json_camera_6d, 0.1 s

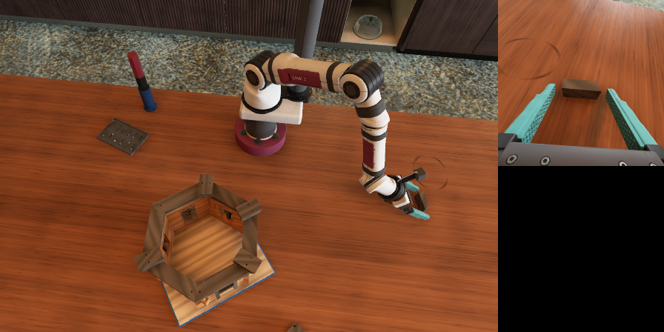R 501 106 1014, 76 29 58, 7 85 -53, 80. Camera 936, 0 -53 -85
{"arm": {"position": [0.501, 0.106, 1.014], "rotation": [0.644, -0.444, -0.624, 0.073, 0.847, -0.527], "gripper": 0.080}}

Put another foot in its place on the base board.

{"arm": {"position": [0.505, 0.108, 1.018], "rotation": [0.643, -0.444, -0.624, 0.070, 0.846, -0.529], "gripper": 0.080}}
